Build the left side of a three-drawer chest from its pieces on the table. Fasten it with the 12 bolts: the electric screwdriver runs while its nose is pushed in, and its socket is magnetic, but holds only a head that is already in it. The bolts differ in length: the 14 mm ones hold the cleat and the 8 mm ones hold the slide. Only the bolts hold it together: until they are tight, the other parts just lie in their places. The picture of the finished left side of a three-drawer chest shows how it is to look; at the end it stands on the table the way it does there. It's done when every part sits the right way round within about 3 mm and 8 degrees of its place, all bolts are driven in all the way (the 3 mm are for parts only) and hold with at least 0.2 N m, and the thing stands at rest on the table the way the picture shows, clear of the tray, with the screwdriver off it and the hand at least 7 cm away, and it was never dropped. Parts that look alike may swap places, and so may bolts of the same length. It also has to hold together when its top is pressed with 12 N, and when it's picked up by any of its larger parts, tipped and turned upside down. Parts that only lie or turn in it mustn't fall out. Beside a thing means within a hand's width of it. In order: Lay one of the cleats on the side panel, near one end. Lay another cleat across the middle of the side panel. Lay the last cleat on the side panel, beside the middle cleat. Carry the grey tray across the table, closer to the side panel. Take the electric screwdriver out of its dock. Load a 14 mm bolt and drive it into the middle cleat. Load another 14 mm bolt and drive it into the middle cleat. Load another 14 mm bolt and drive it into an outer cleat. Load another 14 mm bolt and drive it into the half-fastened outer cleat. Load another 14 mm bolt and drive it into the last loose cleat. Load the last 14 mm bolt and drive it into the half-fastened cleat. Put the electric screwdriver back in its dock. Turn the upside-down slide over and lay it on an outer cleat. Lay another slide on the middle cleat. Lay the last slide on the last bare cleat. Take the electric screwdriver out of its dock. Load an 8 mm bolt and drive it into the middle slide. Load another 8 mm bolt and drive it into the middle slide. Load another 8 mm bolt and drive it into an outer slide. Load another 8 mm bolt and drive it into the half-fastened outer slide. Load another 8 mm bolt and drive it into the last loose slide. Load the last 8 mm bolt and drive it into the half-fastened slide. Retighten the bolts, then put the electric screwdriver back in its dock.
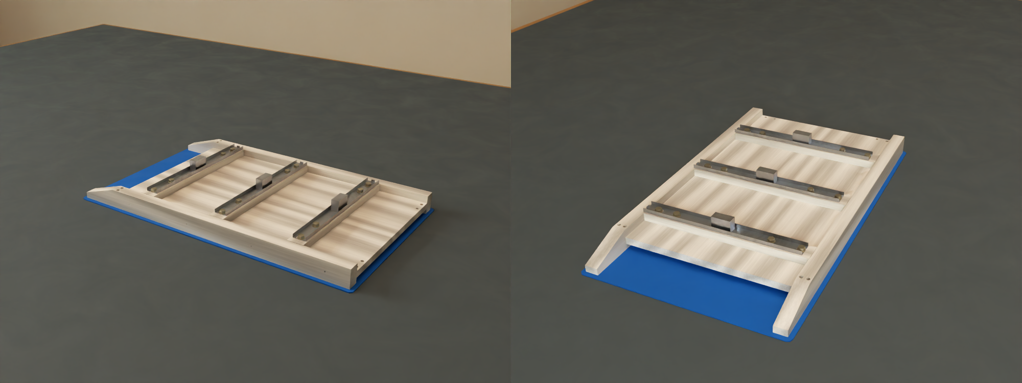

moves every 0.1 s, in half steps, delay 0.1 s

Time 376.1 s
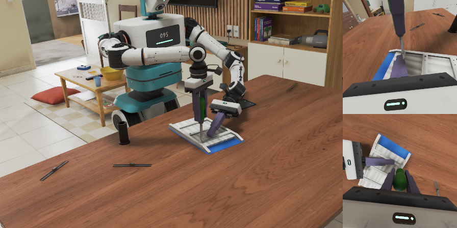C524 R522656587498600499442498419034e446590597 L528677593448548429420501560000e572634713

R500508500
hold
hold
R500508500
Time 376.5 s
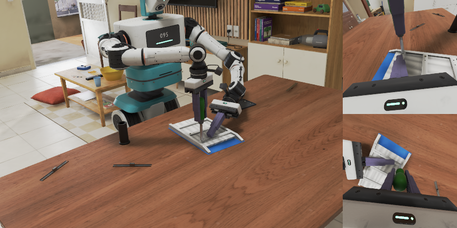C524 R522656587498600499442498419034e446590597 L528677593448548429420501560000e572634713

hold
hold
R499508502
hold
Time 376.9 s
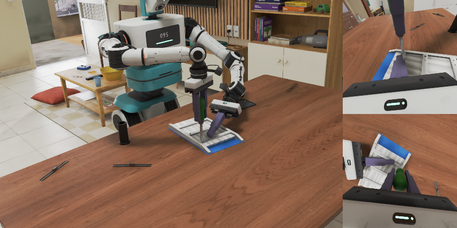C524 R522656587498600499442498419034e446591597 L528677593448548429420501560000e572634713

hold
hold
R500508500
hold
